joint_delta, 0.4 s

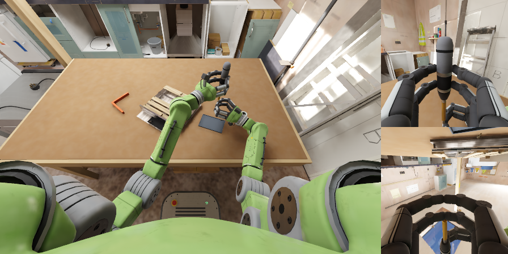R joints 21 -13 43 61 120 -85 -157, 598 -145 896, 63 77 9, -77 64 -1, 0, tips 18 -6 130, 18 5 130, -18 7 131, -18 -6 131. L joints -25 -20 67 71 52 -39 63, 592 -146 1061, 68 -73 2, -73 -68 -1, 23, tips 19 19 146, 18 -20 146, -18 -20 146, -18 19 145. Torso joints 613. Base. Head 0 58. Camera 102 -1 1445, 53 0 -85, 0 -100 0

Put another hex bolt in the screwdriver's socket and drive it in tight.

R500511480485508498476501t500503498i500496498m500495497r500505497 L500500501501500500500485t500470484i501544472m501544472r501459475 B500500500
